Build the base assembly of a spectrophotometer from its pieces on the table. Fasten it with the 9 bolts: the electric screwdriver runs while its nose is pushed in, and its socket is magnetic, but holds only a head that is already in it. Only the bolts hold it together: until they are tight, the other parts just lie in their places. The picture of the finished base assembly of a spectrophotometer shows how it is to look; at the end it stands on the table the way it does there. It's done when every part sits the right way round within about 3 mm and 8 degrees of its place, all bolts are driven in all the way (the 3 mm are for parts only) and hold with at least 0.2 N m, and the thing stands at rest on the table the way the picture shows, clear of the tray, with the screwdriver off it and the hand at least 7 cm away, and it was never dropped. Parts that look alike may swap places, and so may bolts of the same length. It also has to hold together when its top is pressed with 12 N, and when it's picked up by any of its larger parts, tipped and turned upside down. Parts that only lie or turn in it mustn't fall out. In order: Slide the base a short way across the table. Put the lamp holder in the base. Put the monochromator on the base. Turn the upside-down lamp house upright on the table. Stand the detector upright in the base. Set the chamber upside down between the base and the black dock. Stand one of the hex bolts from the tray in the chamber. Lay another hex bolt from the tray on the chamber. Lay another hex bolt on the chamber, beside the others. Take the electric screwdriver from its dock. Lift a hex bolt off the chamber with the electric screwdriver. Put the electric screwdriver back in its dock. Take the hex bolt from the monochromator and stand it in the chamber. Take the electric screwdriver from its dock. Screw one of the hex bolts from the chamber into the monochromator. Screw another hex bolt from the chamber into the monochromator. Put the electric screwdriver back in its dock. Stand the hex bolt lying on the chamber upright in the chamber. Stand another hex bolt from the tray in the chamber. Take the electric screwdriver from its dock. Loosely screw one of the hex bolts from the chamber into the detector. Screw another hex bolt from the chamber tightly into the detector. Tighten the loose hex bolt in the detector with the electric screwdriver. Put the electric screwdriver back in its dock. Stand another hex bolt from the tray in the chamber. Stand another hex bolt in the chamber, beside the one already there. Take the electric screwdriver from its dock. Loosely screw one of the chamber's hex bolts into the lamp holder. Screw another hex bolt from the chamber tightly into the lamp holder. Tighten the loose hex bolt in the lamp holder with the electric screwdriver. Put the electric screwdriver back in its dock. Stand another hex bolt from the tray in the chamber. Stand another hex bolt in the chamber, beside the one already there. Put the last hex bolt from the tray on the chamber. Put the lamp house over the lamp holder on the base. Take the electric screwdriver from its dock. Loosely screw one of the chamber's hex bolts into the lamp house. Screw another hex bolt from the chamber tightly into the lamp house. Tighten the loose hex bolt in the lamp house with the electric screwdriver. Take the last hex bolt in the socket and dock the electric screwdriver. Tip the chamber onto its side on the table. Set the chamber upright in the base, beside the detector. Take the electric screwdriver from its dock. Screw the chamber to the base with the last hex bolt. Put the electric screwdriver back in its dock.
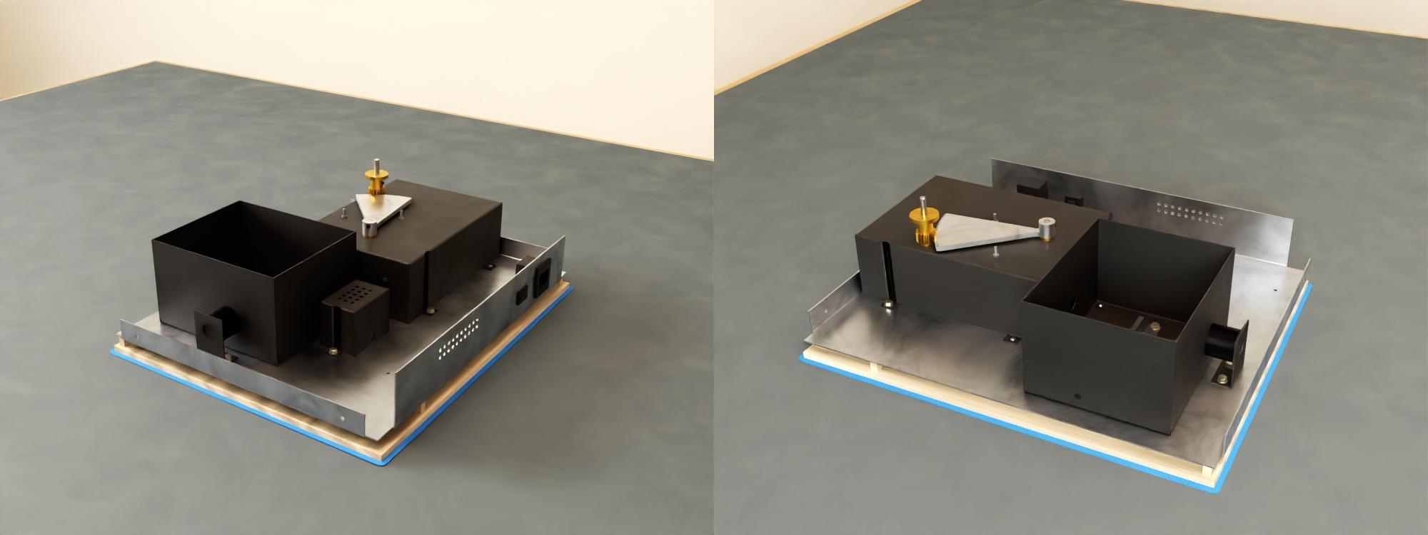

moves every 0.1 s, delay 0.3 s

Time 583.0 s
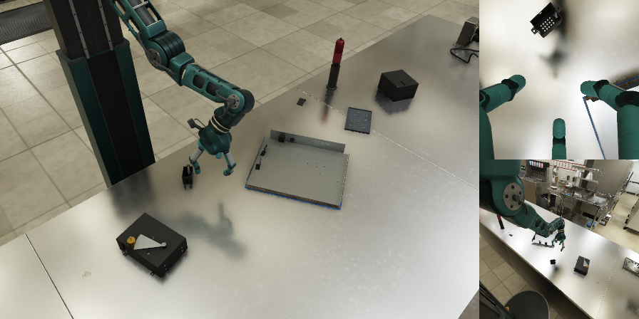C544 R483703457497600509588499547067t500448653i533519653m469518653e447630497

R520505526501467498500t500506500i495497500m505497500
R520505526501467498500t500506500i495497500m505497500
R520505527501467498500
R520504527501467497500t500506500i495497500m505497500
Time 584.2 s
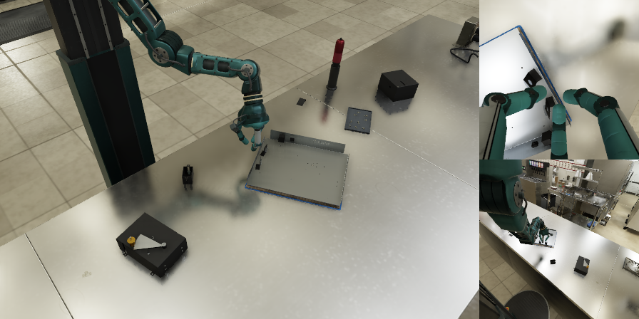C544 R511709490495600504458494591017t500474653i512507653m490506653e443639518

R520506525500469497500t500505500i495497499
R518506522499471497500t500504500
R514505517499477497500t500504500i496498499
R509503512500484498500t500505500
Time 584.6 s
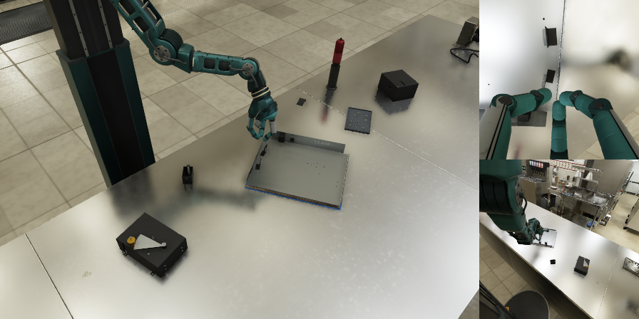C544 R520711501497600501420497560006t500481652i508504653m494504653e444639521

R504501506500491499500t500505500
Rt500505500
R500500500t500505500
Rt500505500
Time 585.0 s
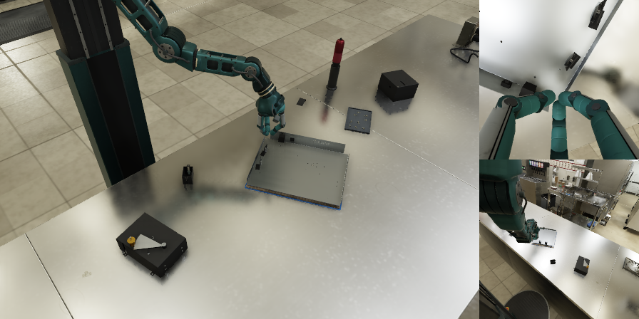C544 R526713508499600500405500533002t500487652i507504654m494504654e446638522

Rt500505500
Rt500505497i491495495m508495495
Rt500514492i480489487m519489487
Rt500522485i470483475m530483476
